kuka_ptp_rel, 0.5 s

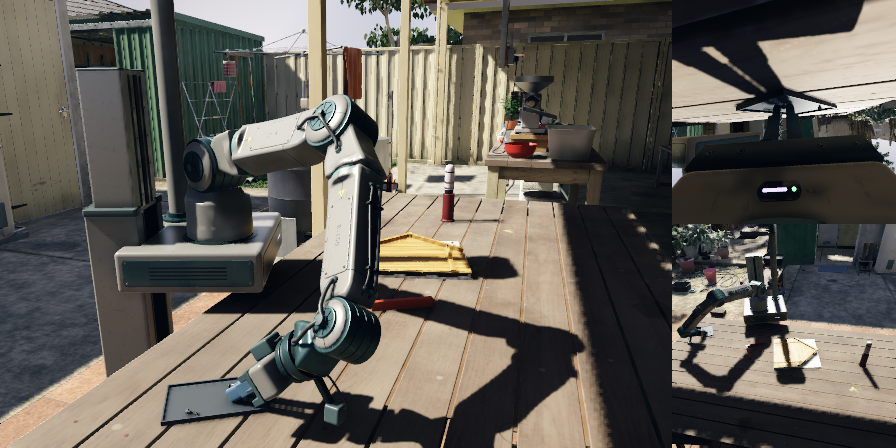R joints 39 72 -38 80 5 78 -44, 181 -441 18, -71 36 -61, -45 -89 0, 6. Torso joints 502. Base. Camera 339 -1122 451, -2 97 -25, 100 2 -1

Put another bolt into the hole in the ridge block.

PTP_REL {A1 -1.96, A2 -4.23, A3 -0.93, A4 3.07, A5 -0.96, A6 1.18, A7 0.17}
GRIP(0.2)
